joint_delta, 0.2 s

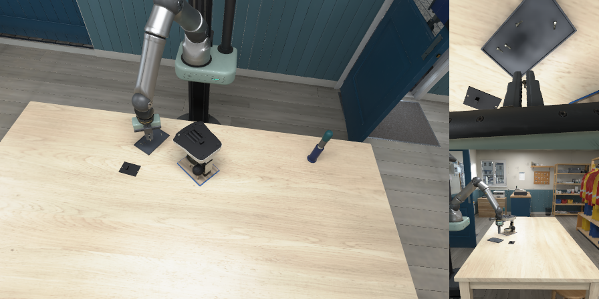R joints 12 42 -6 104 5 33 -41, 532 -148 844, 0 -2 -100, -36 93 -2, 6. Torso joints 541. Base. Camera 1219 150 1788, -57 4 -82, -7 99 9

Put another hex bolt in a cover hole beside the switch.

R463436486531452492485494
